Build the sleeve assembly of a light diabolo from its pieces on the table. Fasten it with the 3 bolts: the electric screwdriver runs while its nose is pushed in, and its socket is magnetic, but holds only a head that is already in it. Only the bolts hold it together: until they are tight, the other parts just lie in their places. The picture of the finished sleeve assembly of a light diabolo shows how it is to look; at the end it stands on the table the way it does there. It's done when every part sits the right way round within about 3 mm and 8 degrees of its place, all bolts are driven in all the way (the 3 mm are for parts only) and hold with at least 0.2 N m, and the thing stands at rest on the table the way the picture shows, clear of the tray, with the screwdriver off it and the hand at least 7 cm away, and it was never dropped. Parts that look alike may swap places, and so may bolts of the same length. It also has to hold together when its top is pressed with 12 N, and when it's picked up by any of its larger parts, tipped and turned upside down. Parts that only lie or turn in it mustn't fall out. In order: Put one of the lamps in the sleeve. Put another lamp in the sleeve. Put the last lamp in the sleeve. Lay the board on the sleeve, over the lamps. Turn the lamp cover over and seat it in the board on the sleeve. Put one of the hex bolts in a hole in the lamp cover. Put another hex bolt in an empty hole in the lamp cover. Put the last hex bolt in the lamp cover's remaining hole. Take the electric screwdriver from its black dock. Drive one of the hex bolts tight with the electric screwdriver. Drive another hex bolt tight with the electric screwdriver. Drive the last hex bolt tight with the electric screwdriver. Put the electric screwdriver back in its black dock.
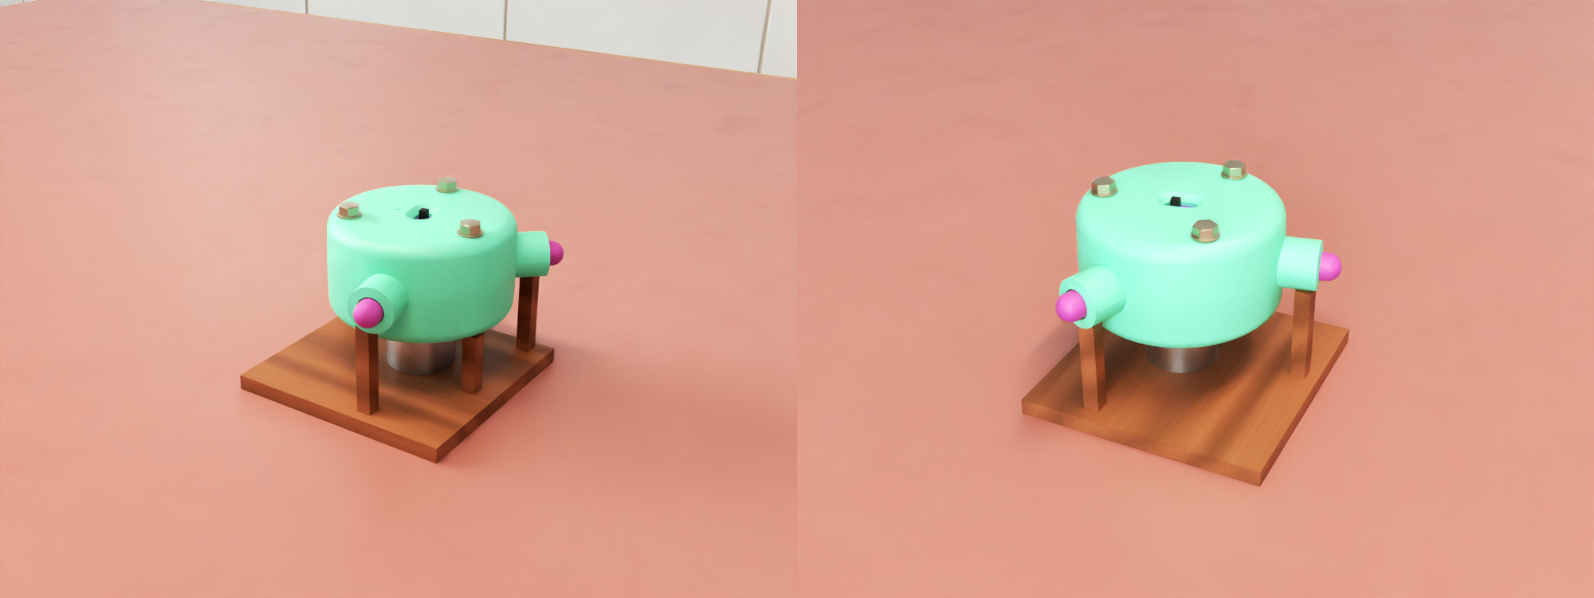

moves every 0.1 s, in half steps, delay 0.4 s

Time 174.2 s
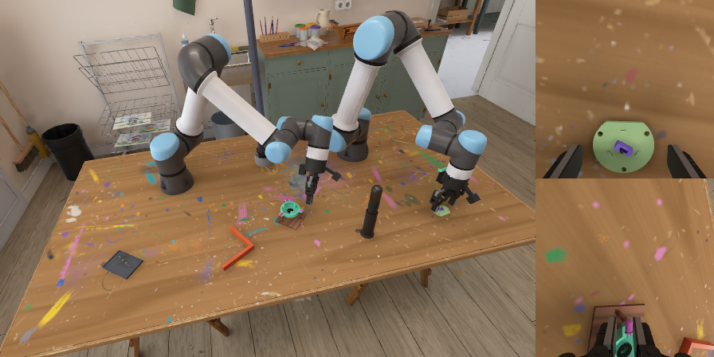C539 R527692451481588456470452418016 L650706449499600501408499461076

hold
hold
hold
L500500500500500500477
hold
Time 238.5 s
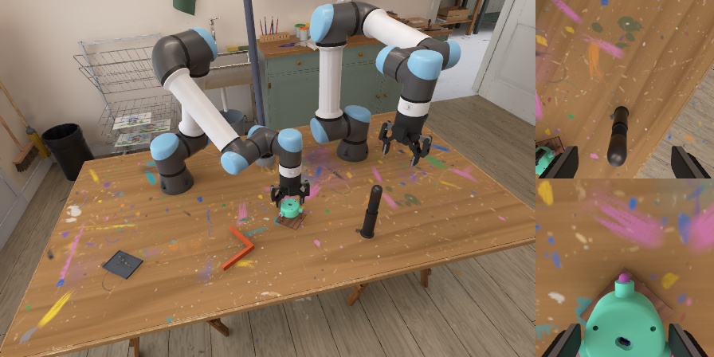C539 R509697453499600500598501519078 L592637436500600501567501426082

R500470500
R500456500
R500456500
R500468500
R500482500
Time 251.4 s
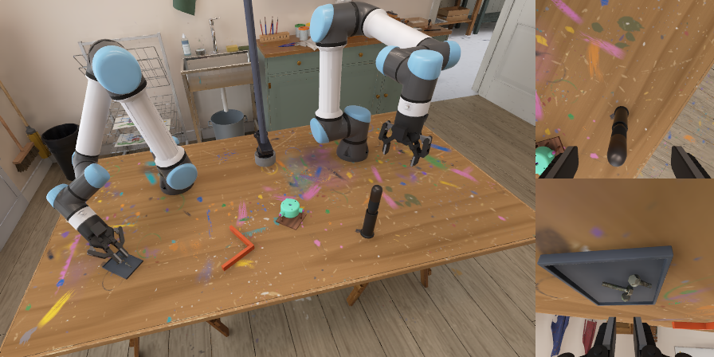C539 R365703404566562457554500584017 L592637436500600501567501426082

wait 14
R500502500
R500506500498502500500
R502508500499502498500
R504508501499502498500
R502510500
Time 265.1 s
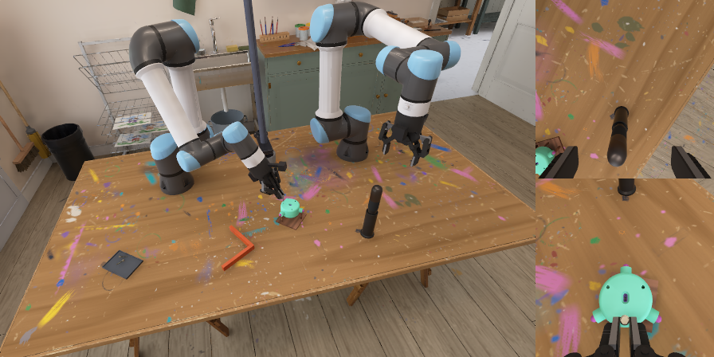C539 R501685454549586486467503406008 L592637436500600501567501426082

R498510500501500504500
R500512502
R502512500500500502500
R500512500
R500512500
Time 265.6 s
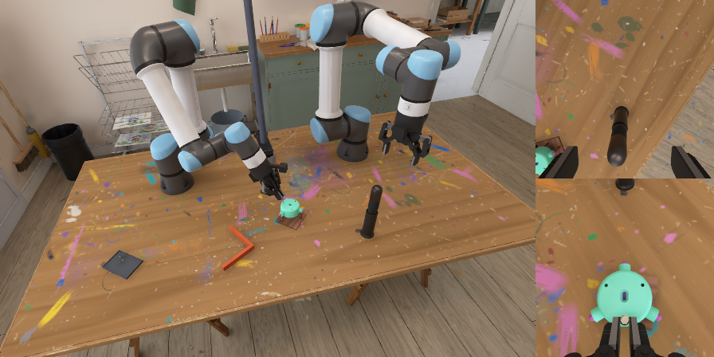C539 R500687454546587486466502406008 L592637436500600501567501426082

R500510500
R500510500
R500512500
R500510500
R500508500
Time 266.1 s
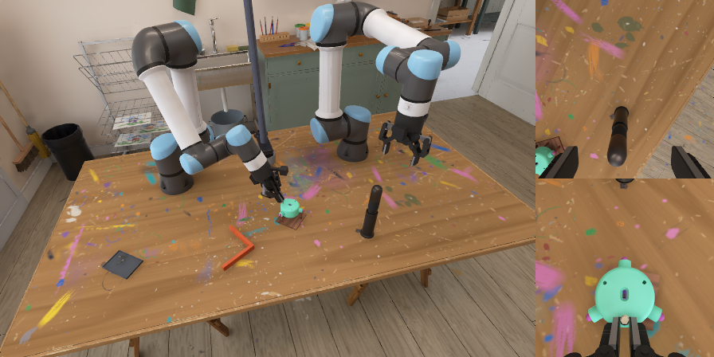C539 R500690454545588486467502406008 L592637436500600501567501426082

hold
hold
R500500500500500500500
hold
hold
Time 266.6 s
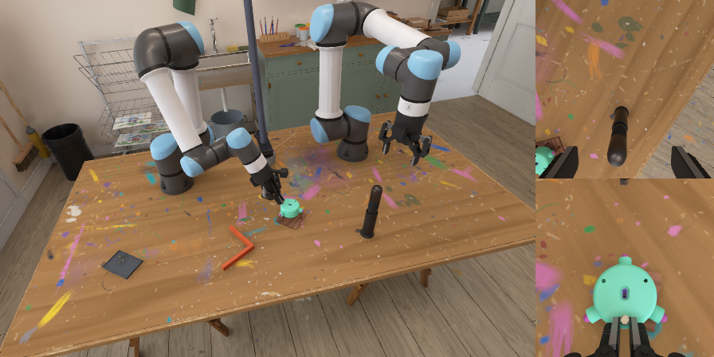C539 R501692454546588486467502406008 L592637436500600501567501426082

R500500500500500500497
R500500500500500500497
R500500500500500500497
R500500500500500500497
R500500500500500500497
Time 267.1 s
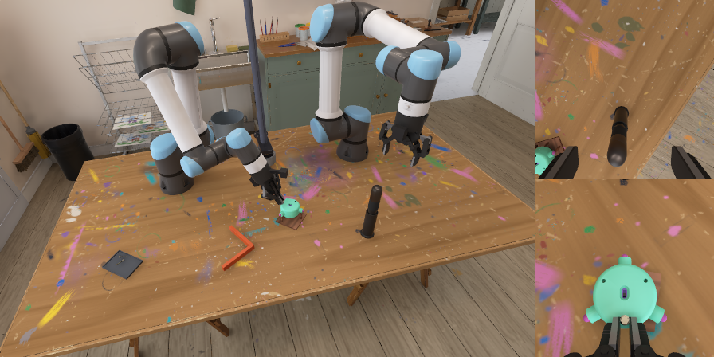C539 R501692454546588486467502406008 L592637436500600501567501426082

hold
hold
R500500500500500500514
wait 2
R500500500500500500491
hold
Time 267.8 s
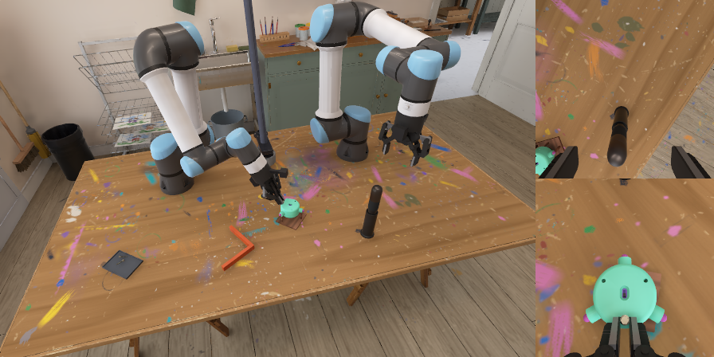C539 R501692454546588486467502406008 L592637436500600501567501426082

hold
R500500500500500500503
hold
hold
R500494500
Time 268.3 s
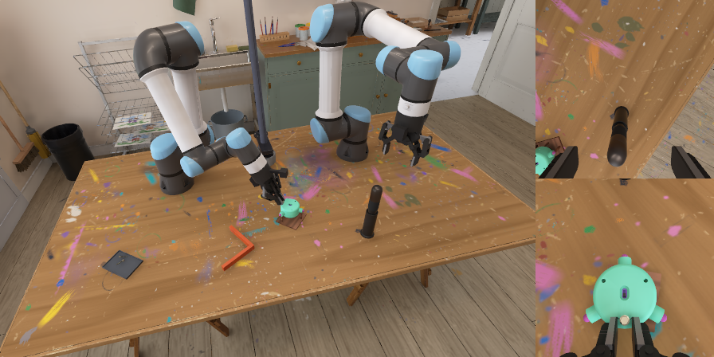C539 R501692454546588486467502406013 L592637436500600501567501426082

R498488501
R495476503
R493468502
R494472501
R496482501
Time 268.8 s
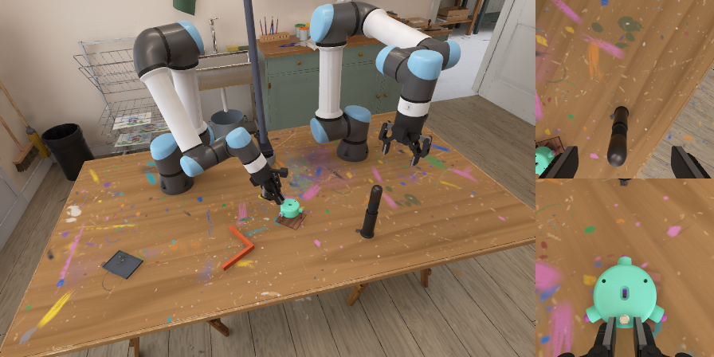C539 R500691455546588486467502406017 L592637436500600501567501426082

hold
R500498500
hold
hold
hold
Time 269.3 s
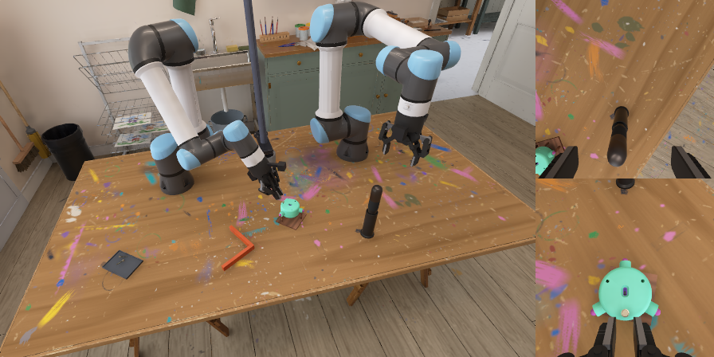C539 R499685455546588486467502406017 L592637436500600501567501426082

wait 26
R498500500
R490498498502504499500
R475498492507510496500
R452496484514522493500
R432494477521530491500
R418492472526538488500
R410492472528542486500
R408494471530542487500
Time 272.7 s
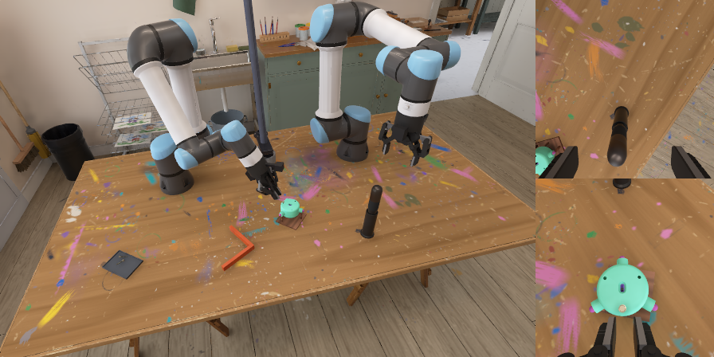C539 R497685454547587486463505407017 L592637436500600501567501426082

R404494470532542487500
R404494470532542487500
R402496472533542490500
R406498473533540490500
R406498473533540490500
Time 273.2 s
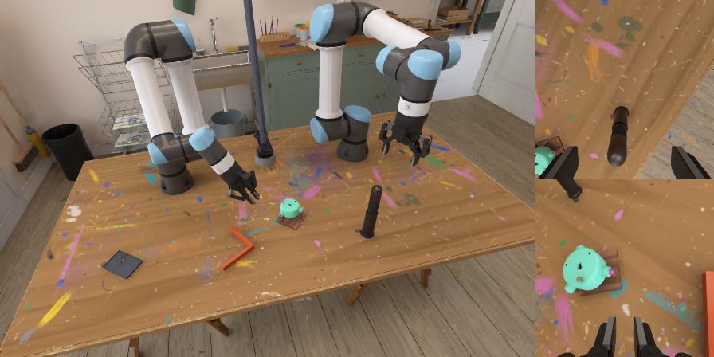C539 R475683447553584489437531429017 L592637436500600501567501426082

R402498472535540490500
R402500472537538491500
R398500471537540491500
R402498472537538493500
R403498468539536493500
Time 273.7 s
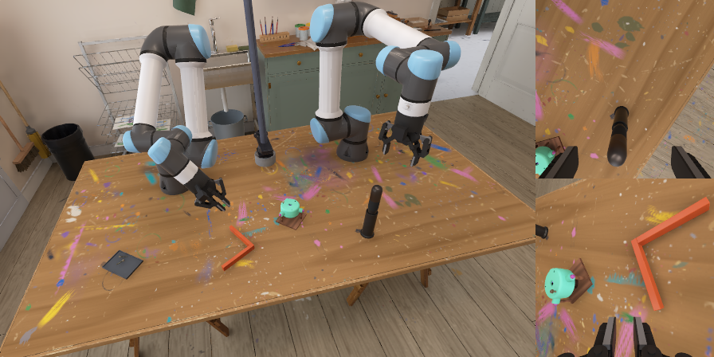C539 R448682438560580492422555471017 L592637436500600501567501426082

R403500468539536491500
R402500470539536491500
R404500470541536494500
R404504472541534494500
R402510472541534492500
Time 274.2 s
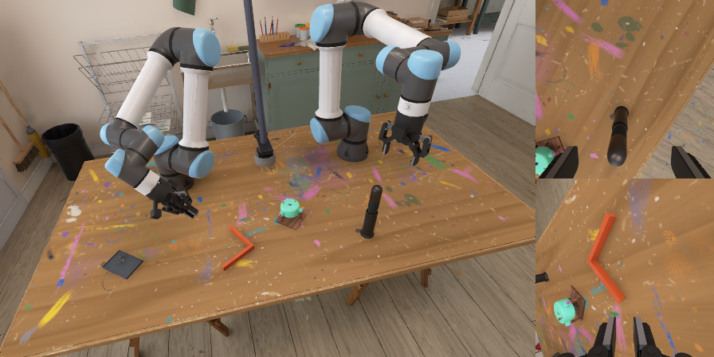C539 R422681430565576496426565520017 L592637436500600501567501426082

R404520470541534492500
R406530471543534494500
R410538474543534494500
R410544474543534494500
R412544472543532494500
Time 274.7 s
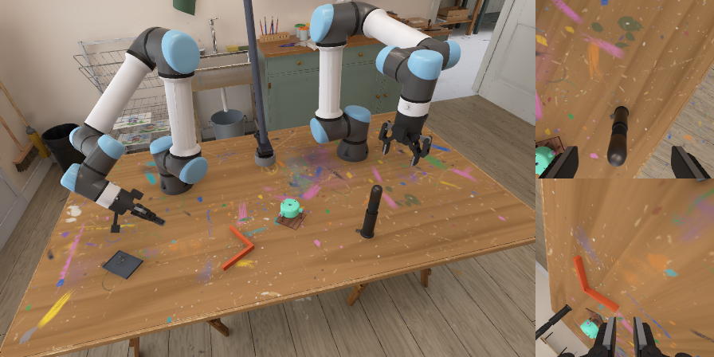C539 R396682422571571500446554564017 L592637436500600501567501426082

R418542472540530496500
R424544475538528497500
R435544480532524496500
R458538487521516497500
R479532495510508500500
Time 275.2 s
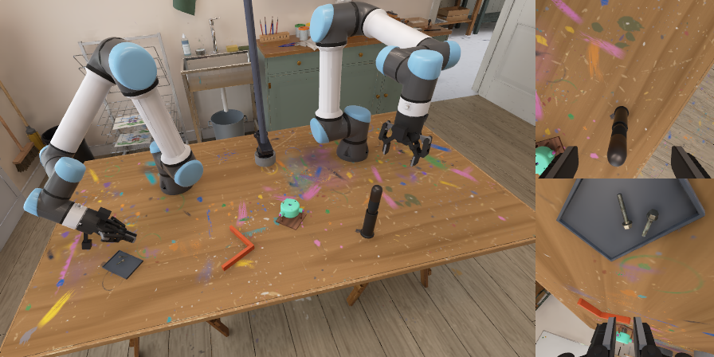C539 R371692414576565504474525593017 L592637436500600501567501426082

R492520498
R498510500500500500500
R500502500
hold
hold
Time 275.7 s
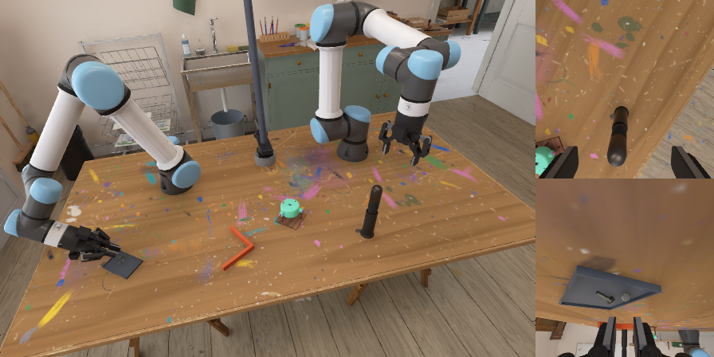C539 R356703410579561506492501600017 L592637436500600501567501426082

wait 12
R500502500
R502502500502500500500
R502504500
R504506501502500500500
R504510501502500500500
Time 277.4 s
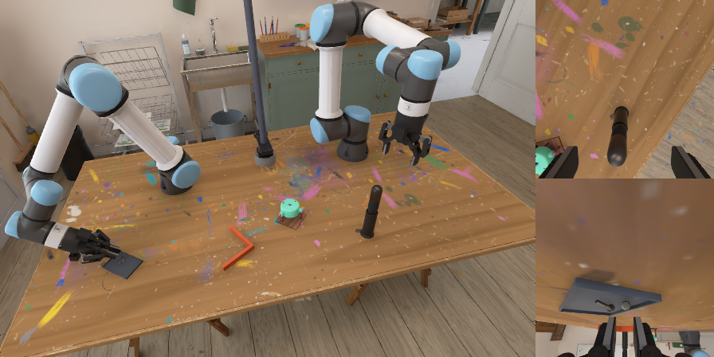C539 R356704410579561506492501600017 L592637436500600501567501426082

R502510500
R500510500
R500510500
R502510500
R502508500
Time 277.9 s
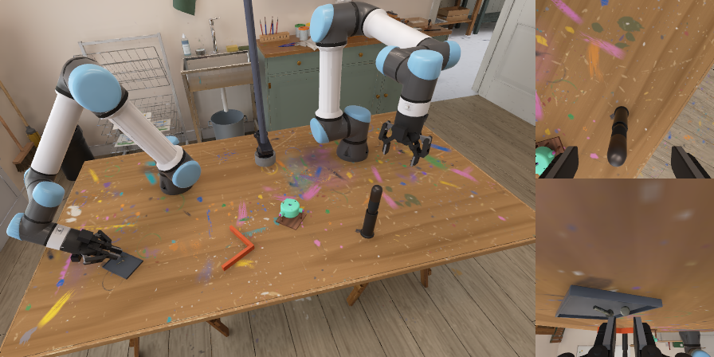C539 R357706410579561507492499600017 L592637436500600501567501426082

R500508500
R500500500
hold
hold
hold
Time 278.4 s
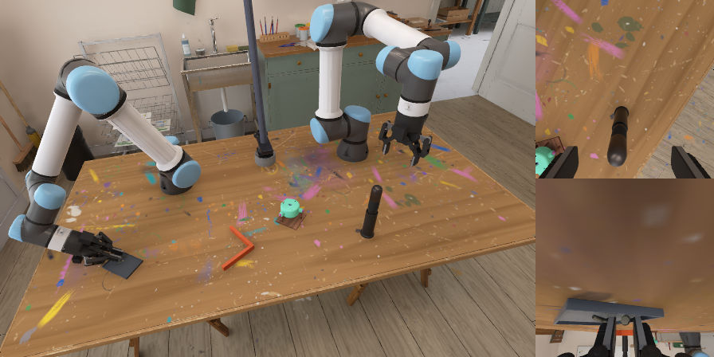C539 R357708410579561507492499600016 L592637436500600501567501426082

hold
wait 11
R500500500500500500490
hold
hold
hold
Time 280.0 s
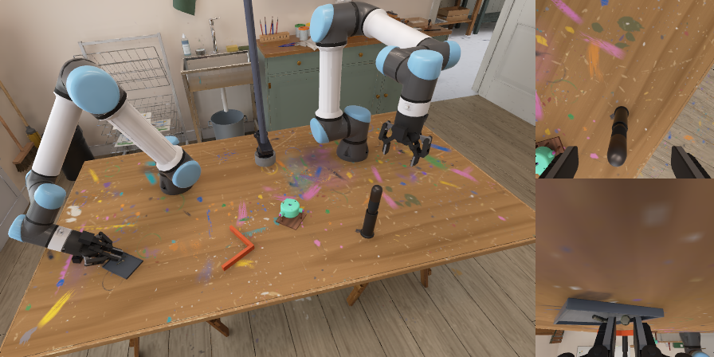C539 R357708410579561507492499600017 L592637436500600501567501426082

R500500500500500500497
hold
R500500500500500500497
R500500500500500500497
R500500500500500500497
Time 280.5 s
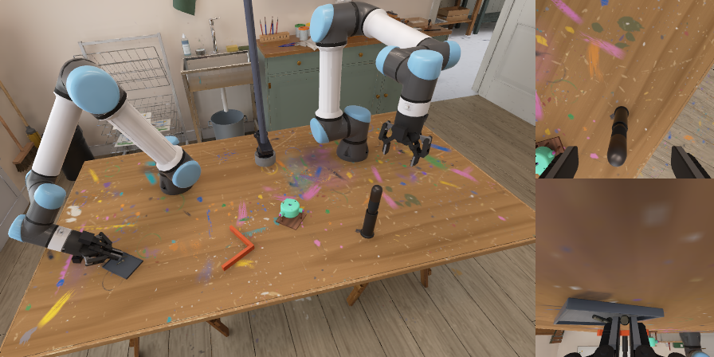C539 R357708410579561507492499600009 L592637436500600501567501426082

R500500500500500500497
R500500500500500500497
R500500500500500500497
R500500500500500500497
R500500500500500500497
R500500500500500500497
R500500500500500500497
hold
R500500500500500500497
hold
hold
hold
hold
R500500500500500500497
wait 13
R500496500
R504488501
R516478504497500503500
R531474508494498507500
R557476510493496513500
R579480513489496518500
R593482517486496521500
R600484519484496523500
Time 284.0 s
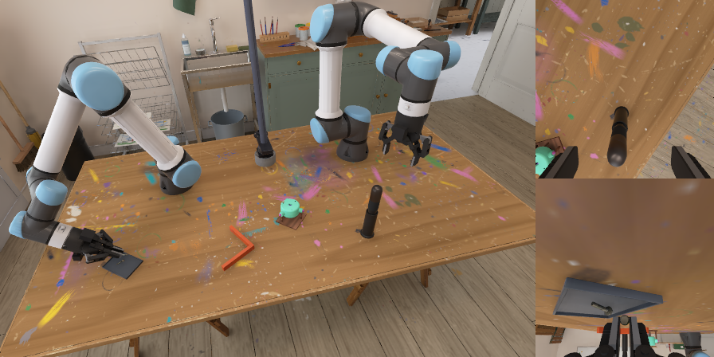C539 R359704411578563506492501600008 L592637436500600501567501426082

R602484519484496523500
R600482519486496523500
R597480518486494523500
R599480518486494523500
R600482519486494521500
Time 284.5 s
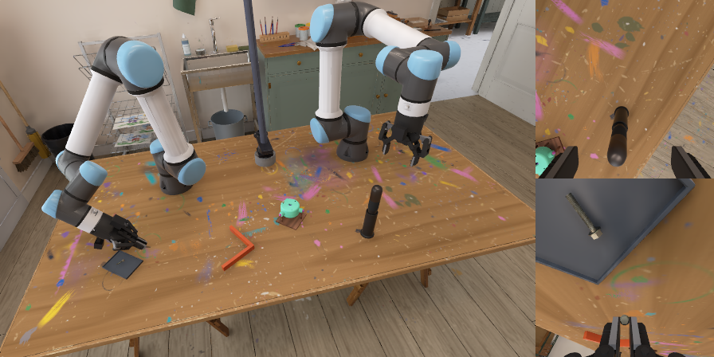C539 R382699415566576501487510599008 L591637436500600502567501426082

R602482519486494521500
R606482520486494521500
R604484520486494521500
R605484518488492522500
R601486515488492522500
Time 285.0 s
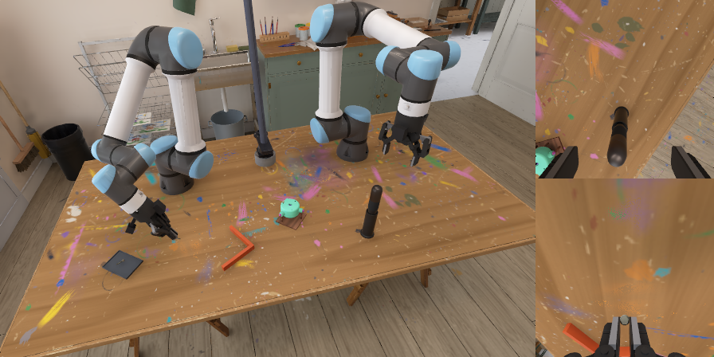C539 R409694420548588495478518596008 L592637436500600502567501426082

R599486514488492522500
R597486516490492522500
R595484517490492522500
R596482520490492522500
R596480522490492522500
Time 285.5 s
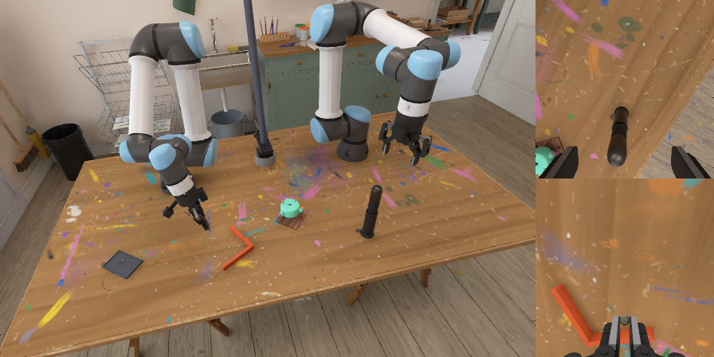C539 R438690425528595487467522592008 L592637436500600502567501426082

R598478522492492525500
R598480522492492525497
R597486524492492523497
R593492533492492523497
R590494543494492523497
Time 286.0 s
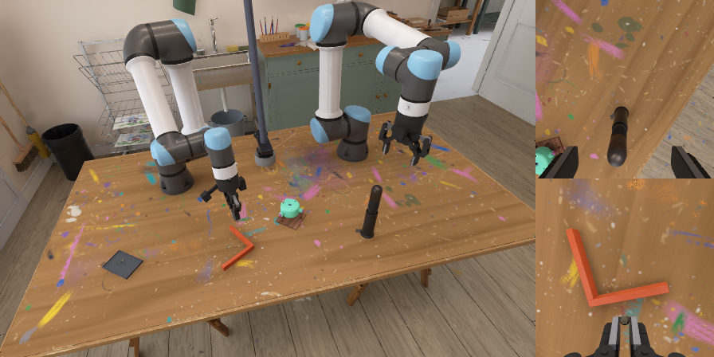C539 R464685431507598479456521587008 L592637436500600501567501426082

R586496550494492523497
R587498555494494523497
R587498555494494525497
R586498554496492526497
R576502550497492522497
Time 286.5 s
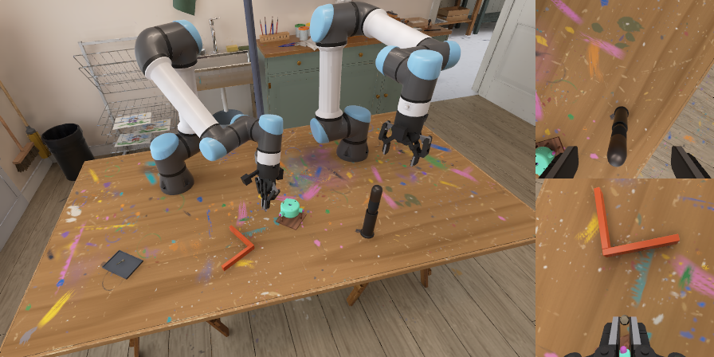C539 R489682441486595473445515582008 L592637436500600501567501426082

R564506543498494518497
R544516529499498512497
R525520514499500506497
R509518504500500502497
R502512500500498500497
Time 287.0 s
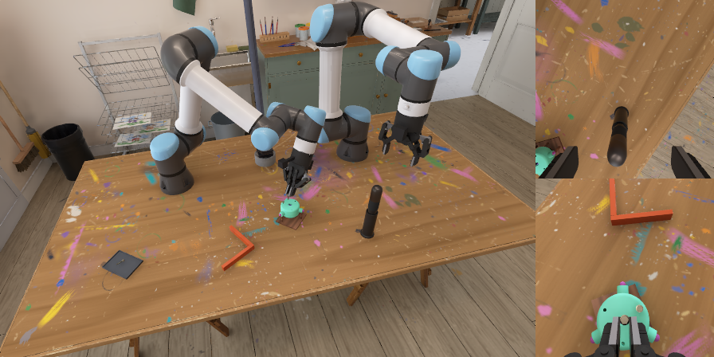C539 R511682455467588466438506578008 L591637436500600502567501426082

R500506500500500500497
R500502500500500500497
R500500500500500500497
R498500500500500500497
R500500500500500500497
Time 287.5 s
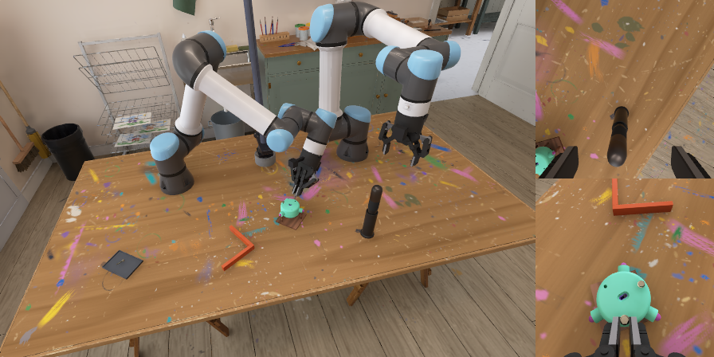C539 R516686458463586465436504577008 L592637436500600501567501426082

R500500500500500498497
hold
R500500498500500500497
hold
hold
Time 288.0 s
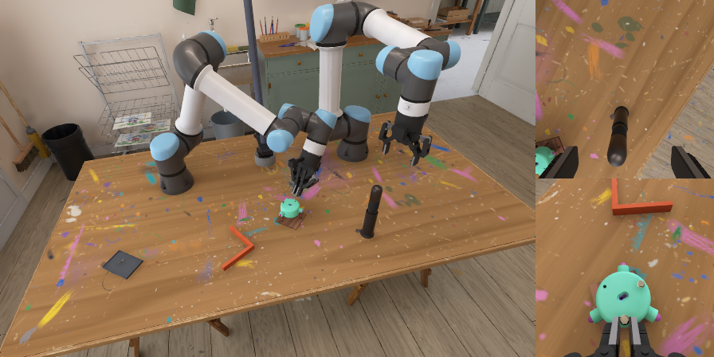C539 R516686458463586465437504577008 L592637436500600501567501426082

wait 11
R500502498
R503504497502500500500
R503506497
R501504496
hold
hold
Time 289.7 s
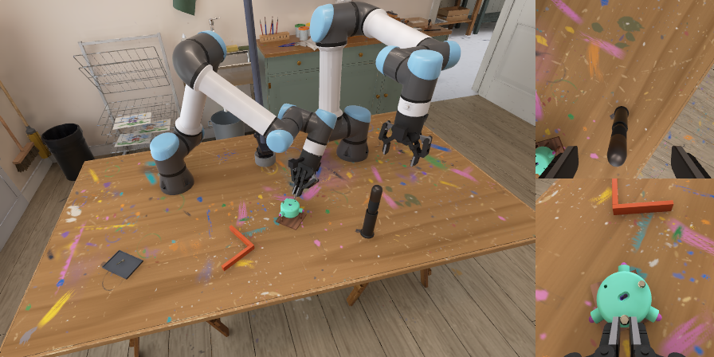C539 R516686458463586465437504577008 L592637436500600501567501426082

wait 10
R500502502
hold
hold
hold
hold
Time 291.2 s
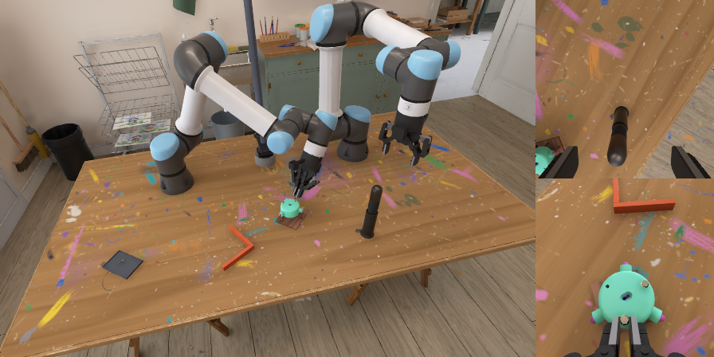C539 R516687457463586466437503577008 L592637436500600501567501426082

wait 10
R500502500
R500506500
R500508500
R500510500
R500514500
R500512500
R500510500500500500497
R500512500500500500497
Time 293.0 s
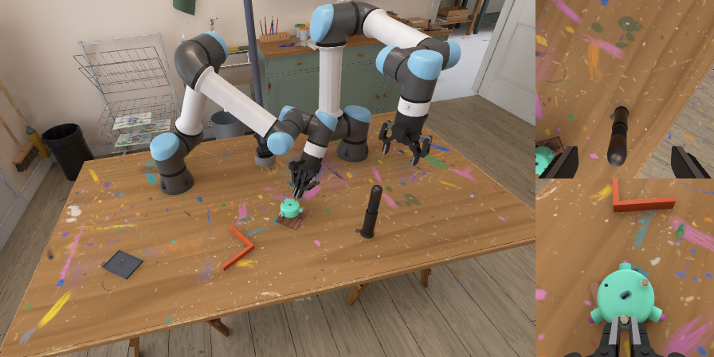C539 R516688457463586466437503577008 L592637436500600501567501426082

R500510500500500500497
R500508500500500500497
hold
R500500500
R500500500500500500497
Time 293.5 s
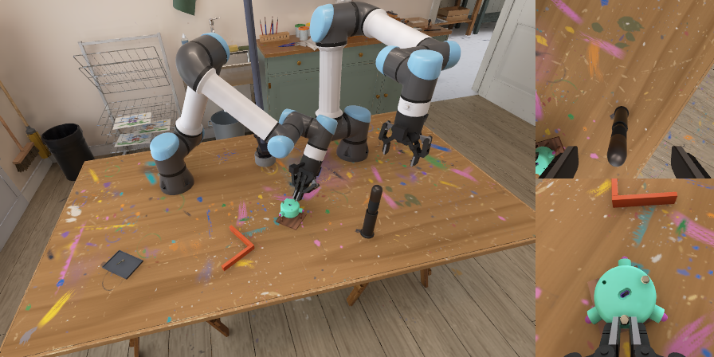C539 R516692457463586466437503577008 L592637436500600501567501426082

R500500500500500500497
R500500500500500500497
R500500500500500500497
R500500500500500500497
R500500500500500500497
R500500500500500500497
R500500500500500500497
R500500500500500500497
R500500500500500500505
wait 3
R500500500500500500503
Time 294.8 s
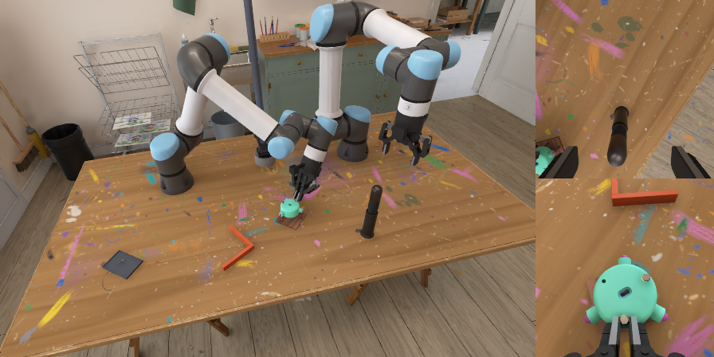C539 R516692457463586466437503577008 L592637436500600501567501426082

hold
hold
R500496500
R501490502
R503480503
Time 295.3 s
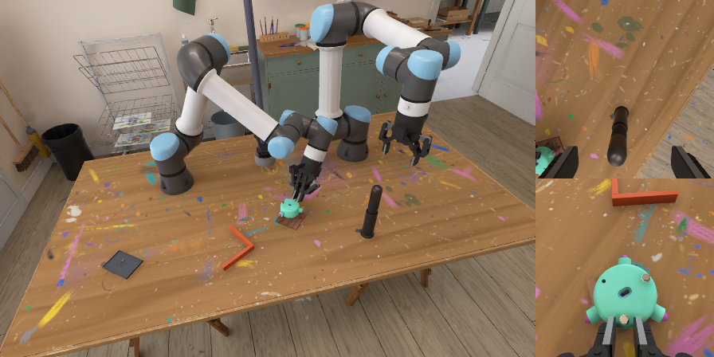C539 R516692457463586466437503577016 L592637436500600501567501426082

R507470506
R506470508
R507478506
R504490501
hold
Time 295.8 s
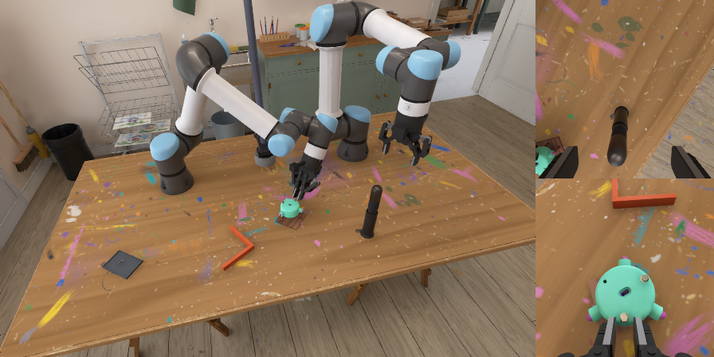C539 R517689458463586466437503577017 L592637436500600501567501426082

hold
hold
hold
hold
hold
hold
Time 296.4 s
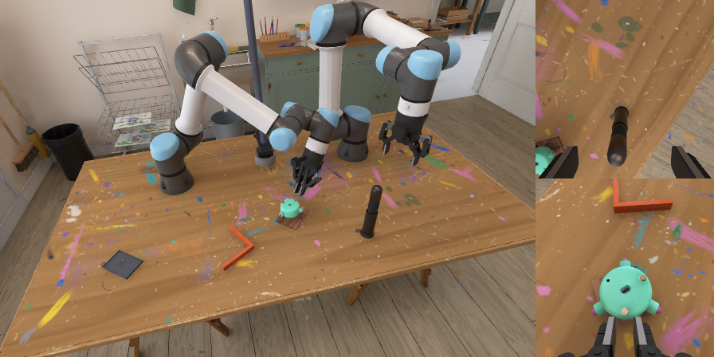C539 R518685459463586466437503577017 L592637436500600501567501426082

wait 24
R494500499502498500500
R487498495503494503500
R467498484506484510500
R444498470511472515500
R426498459516464520500
R416498455517458523500
R409496453518456525500
R408494457520456528500
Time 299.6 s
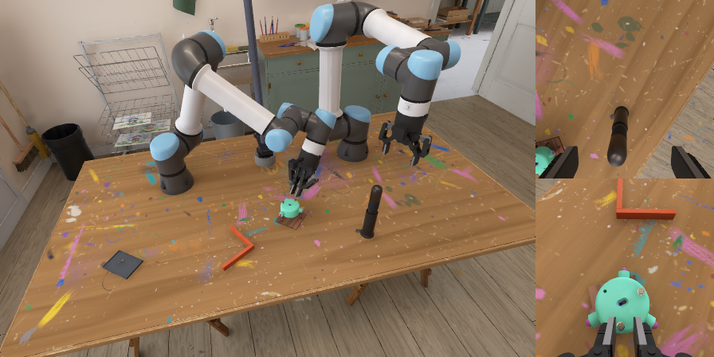C539 R513685456461586466430497571017 L592637436500600501567501426082

R408494457520456528500
R410494457520456528500
R410496457520458528500
R408498455522458528500
R406498454522458528500
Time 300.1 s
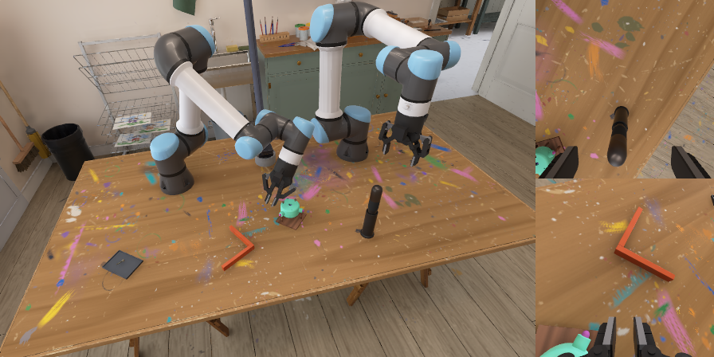C539 R489684444457583464412469536017 L592637436500600501567501426082

R407496452522458528500
R409496453524458529500
R406496454524458529500
R407498460524458529500
R406502464524460529500
